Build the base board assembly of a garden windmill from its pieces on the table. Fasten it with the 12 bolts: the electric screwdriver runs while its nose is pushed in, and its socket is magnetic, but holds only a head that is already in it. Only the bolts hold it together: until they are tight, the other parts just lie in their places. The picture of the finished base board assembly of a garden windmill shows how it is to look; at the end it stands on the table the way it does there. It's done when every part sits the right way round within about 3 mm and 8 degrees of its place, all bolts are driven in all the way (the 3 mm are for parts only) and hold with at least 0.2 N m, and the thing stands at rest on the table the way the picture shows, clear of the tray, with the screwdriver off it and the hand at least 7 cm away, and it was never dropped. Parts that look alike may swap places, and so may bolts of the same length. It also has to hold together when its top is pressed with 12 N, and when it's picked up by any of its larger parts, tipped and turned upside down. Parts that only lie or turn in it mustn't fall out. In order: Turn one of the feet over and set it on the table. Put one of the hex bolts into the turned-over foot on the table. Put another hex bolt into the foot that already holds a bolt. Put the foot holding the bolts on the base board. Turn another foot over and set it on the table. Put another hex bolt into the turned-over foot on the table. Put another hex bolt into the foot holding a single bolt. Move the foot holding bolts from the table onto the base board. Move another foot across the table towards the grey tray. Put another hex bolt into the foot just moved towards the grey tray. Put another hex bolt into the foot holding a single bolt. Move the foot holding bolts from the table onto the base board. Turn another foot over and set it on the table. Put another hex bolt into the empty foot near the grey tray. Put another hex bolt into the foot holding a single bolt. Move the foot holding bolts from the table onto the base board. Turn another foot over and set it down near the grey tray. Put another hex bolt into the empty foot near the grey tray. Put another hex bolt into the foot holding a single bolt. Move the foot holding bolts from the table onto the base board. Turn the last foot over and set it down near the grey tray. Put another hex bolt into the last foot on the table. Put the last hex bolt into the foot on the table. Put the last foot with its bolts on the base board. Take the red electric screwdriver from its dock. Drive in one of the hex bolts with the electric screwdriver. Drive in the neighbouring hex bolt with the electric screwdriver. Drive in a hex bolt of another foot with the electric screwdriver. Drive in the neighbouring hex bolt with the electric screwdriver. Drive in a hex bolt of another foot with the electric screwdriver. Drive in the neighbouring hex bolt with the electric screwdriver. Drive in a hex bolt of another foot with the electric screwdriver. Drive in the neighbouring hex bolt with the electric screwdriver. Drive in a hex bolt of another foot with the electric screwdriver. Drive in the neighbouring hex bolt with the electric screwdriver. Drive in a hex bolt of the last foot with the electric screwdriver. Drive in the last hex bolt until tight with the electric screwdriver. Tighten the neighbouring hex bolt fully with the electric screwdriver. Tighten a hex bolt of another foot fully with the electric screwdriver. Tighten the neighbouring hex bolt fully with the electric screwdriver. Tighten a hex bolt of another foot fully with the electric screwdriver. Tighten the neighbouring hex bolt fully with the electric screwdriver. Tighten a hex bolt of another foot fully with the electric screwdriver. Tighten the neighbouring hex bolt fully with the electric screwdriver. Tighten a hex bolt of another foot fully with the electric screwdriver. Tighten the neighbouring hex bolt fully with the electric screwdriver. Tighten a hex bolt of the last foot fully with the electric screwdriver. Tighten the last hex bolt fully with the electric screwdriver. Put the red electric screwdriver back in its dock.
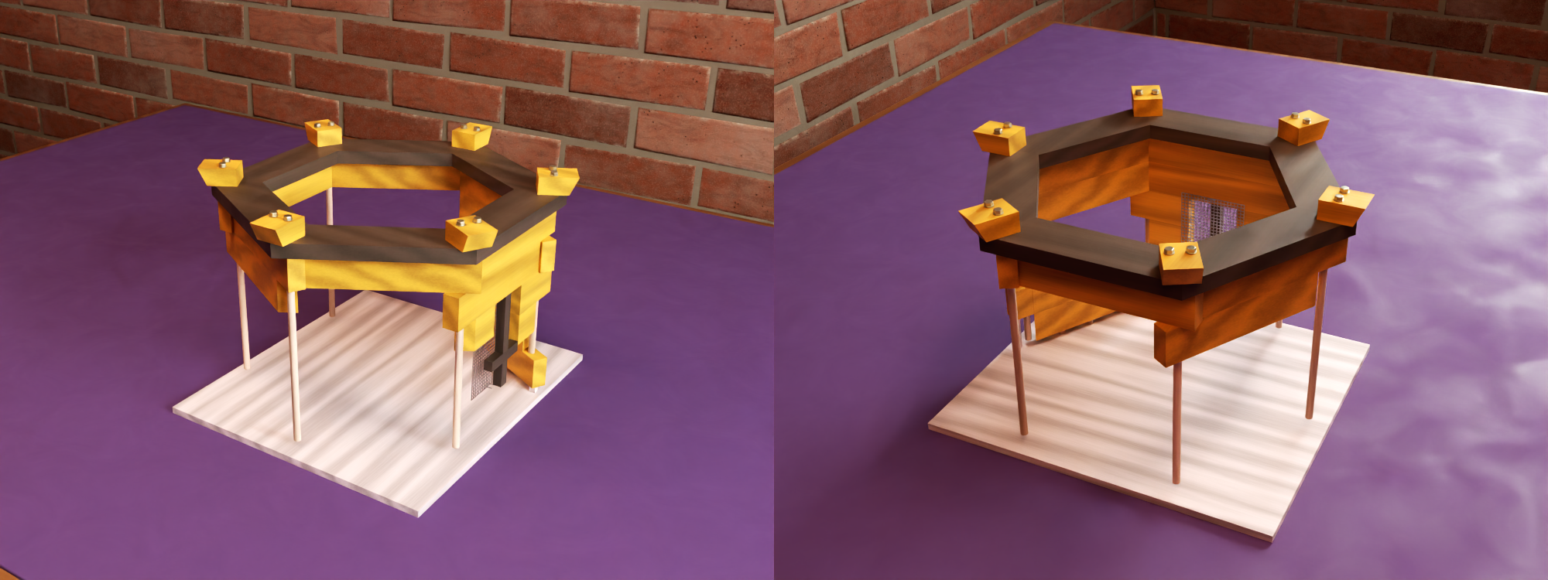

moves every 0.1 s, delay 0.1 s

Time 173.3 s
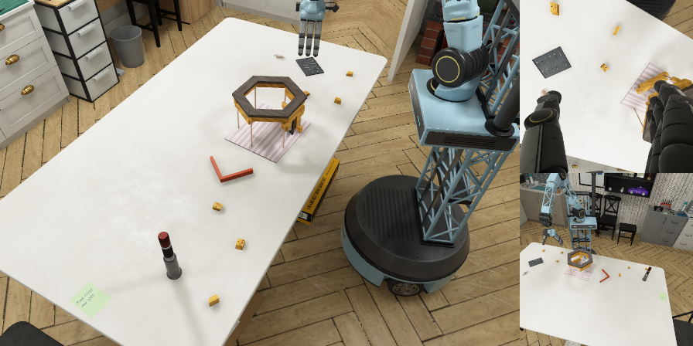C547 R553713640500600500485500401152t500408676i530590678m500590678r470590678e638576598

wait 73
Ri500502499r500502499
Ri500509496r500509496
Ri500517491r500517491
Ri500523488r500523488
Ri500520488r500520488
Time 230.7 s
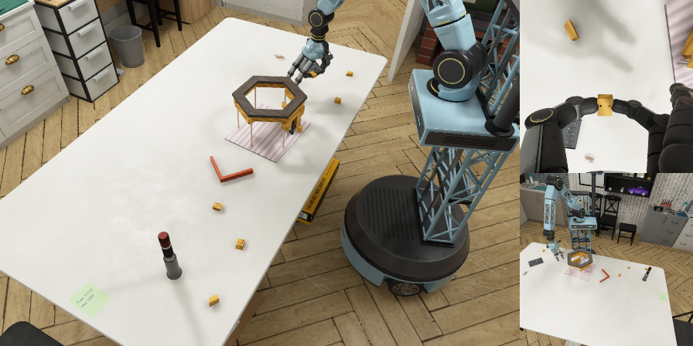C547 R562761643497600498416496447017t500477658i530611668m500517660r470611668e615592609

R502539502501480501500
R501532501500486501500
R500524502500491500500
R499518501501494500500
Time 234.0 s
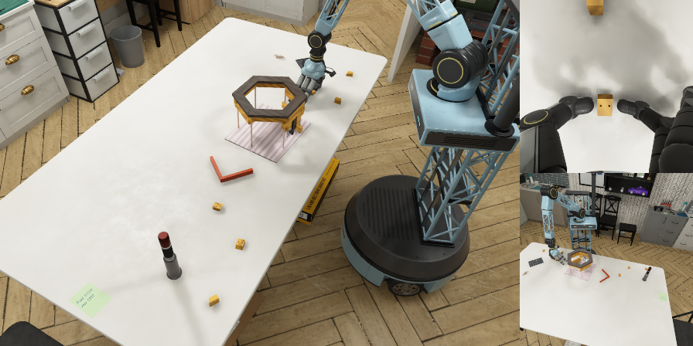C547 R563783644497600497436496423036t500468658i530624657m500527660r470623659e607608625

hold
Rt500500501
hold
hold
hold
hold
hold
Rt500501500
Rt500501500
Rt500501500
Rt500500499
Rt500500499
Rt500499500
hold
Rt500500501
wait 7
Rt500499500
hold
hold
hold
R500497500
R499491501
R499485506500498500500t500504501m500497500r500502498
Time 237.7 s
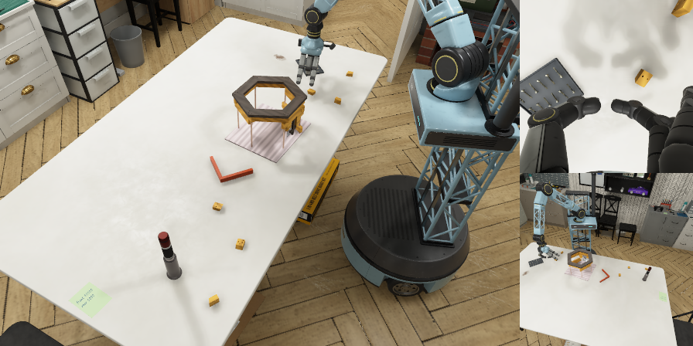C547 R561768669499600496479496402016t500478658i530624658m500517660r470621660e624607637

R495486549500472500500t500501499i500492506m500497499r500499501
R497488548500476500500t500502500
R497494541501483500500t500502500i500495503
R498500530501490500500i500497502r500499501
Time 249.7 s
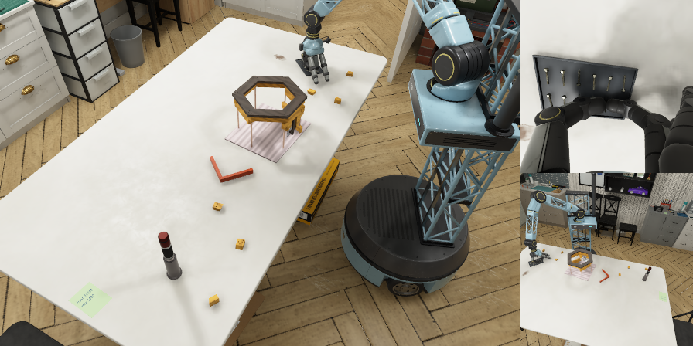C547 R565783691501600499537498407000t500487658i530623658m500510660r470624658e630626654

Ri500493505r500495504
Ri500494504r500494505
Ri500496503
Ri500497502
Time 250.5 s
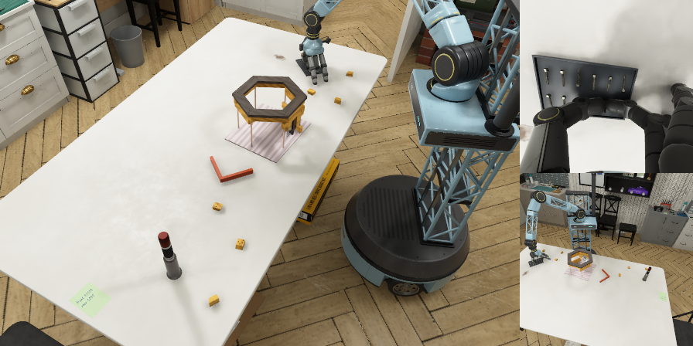C547 R565783691501600498537498407000t500487657i530611667m500510660r470614665e630626654

R501491499i500493504
R501488499i500493504r500492505
R500490499i500495503r500495503
Ri500496502r500496502
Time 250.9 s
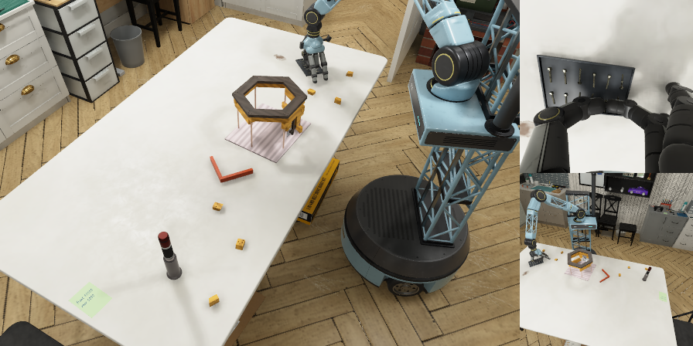C547 R565780691501600499537498407000t500487658i530605671m500510660r470608670e631624653

Rr500495502
Ri500498501r500496502
Rr500497502
hold
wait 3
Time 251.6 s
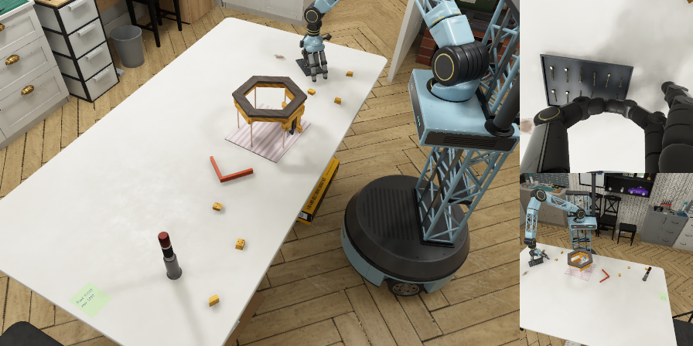C547 R565778691501600499537498407000t500487658i530600673m500510660r470600674e632623653

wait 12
R500498499
R500494497500502500500
R499490492501505498500
R498489487502512494500
R497489482502517491500
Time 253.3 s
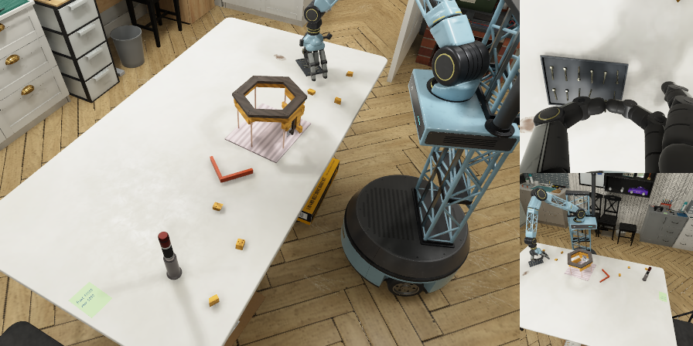C547 R565776689503600499532498405000t500487658i530600673m500510660r470600674e631621651

R497489482502521489500
R497490483501522488500
R497492484500523487500
R498492485499523487500
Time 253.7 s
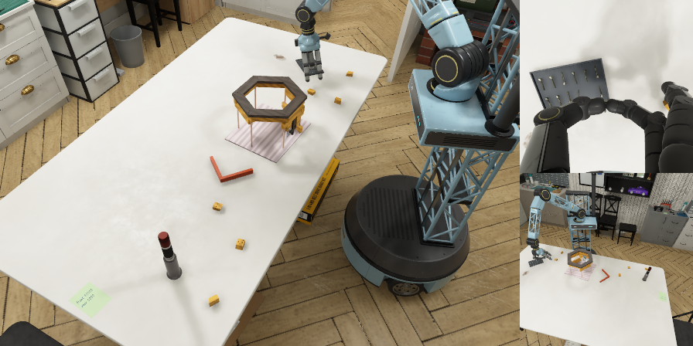C547 R564771681520598497497498400000t500487658i530600673m500510660r470600674e616617641

R498493485497524487500
R498493486496524487500
R498494487495524487500
R497494487495524488500
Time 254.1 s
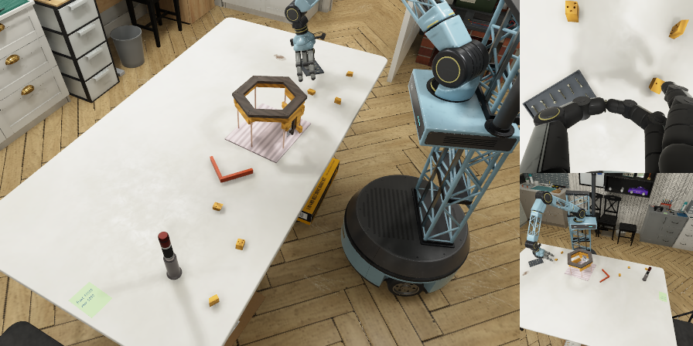C547 R564768675532594485466497406000t500487658i530600673m500510660r470600674e610621639

R499495488493524489500
R499495489492523490500
R500495490492522490500
R499495490491522491500
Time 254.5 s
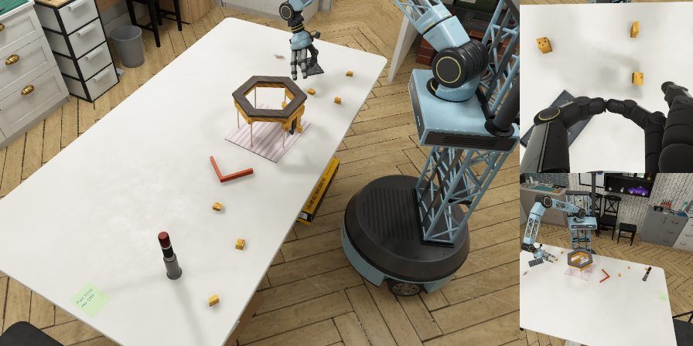C547 R563765670537586464436496423000t500487658i530600673m500510660r470600674e606628641

R499497490491521493500
R500497492491521494500
R500497491490520495500
R500497491490519495500
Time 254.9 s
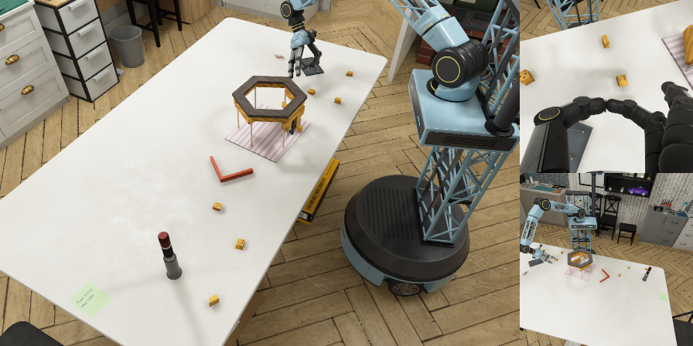C547 R562763665531577444415496447000t500487658i530600673m500510660r470600674e607634646

R501498491490519496500
R501498491490519497500
R501497492490519498500
R501497491490518499500
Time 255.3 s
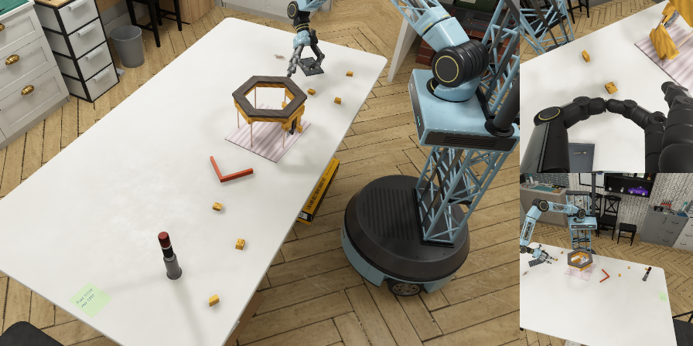C547 R562762661515565425403495475000t500487658i530600673m500510660r470600674e613639653

R502498490490518499500
R501499489490518500500m500496499
R501500489490518500500
R502501489490519501500t500503498
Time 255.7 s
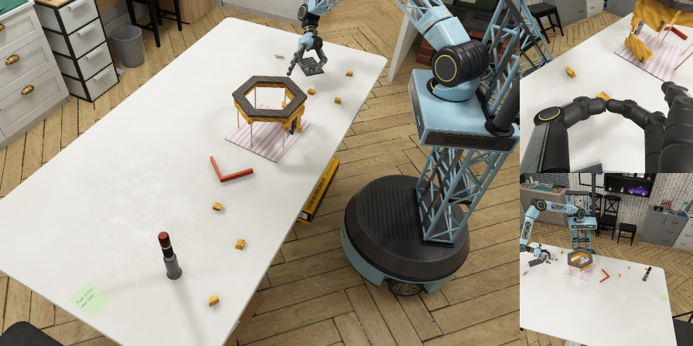C547 R562761656498555417400494498000t500487658i530600673m500510660r470600674e619640657

R502502488490519502500m500496498
R502503488491519503500
R501505487491519503500
R502508487491519504500
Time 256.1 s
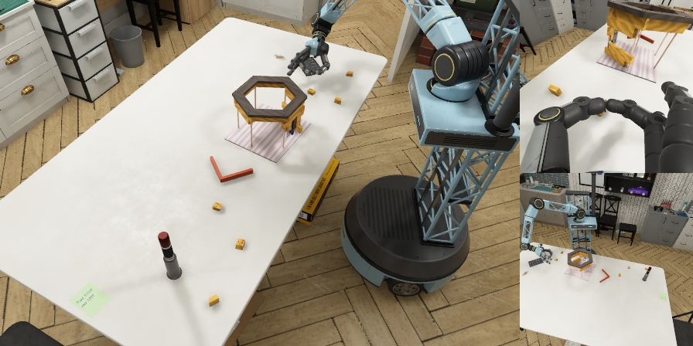C547 R561762651474543414404493526000t500487658i530600673m500509660r470600674e629640661

R503512489491519505500e528511515
R503516491491519505500
R503520493491519505500
R503522496493517505500
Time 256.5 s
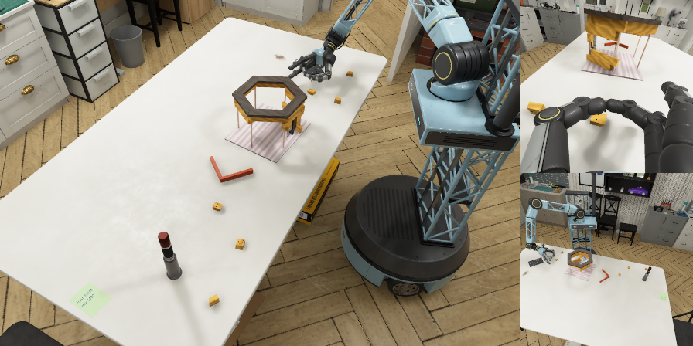C547 R562767647449529419414493551000t500487658i530600673m500509660r470600674e641644667

R501520498496511504500
R500516498499506502500
R500509499
hold
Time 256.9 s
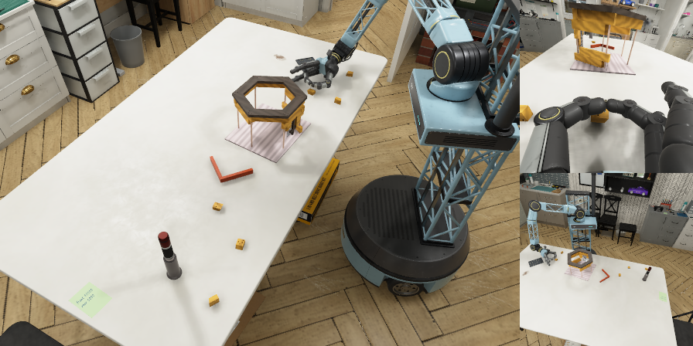C547 R562774646437523426423492563000t500487658i530600673m500509660r470600674e649654672

R500500499500500500500
hold
hold
hold
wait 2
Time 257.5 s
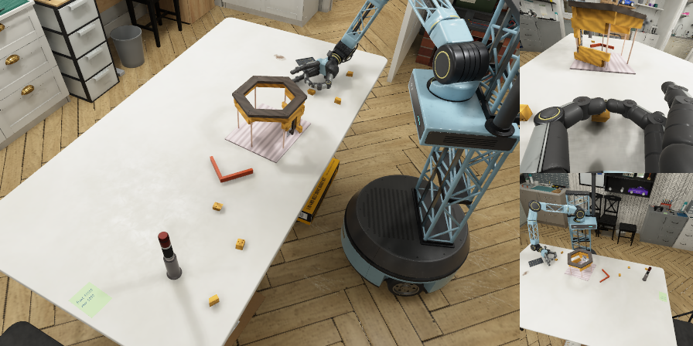C547 R562774646437523426423492563000t500487658i530600673m500509660r470600674e649654673

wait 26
R500499499
R501499496
R502500494
R502500493
R501501494
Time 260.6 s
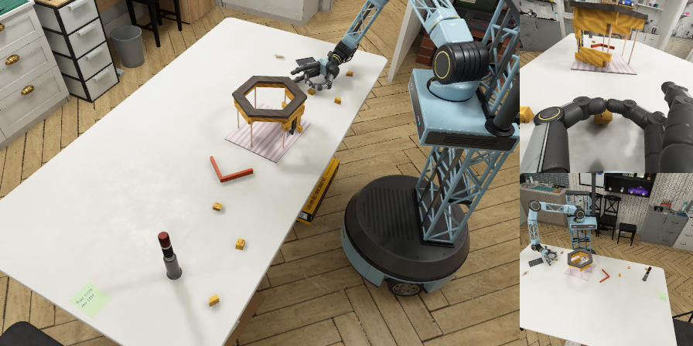C547 R562774645437523426423492563000t500487658i530600673m500509660r470600674e650654673

R501501496
R500502498
hold
R499501499
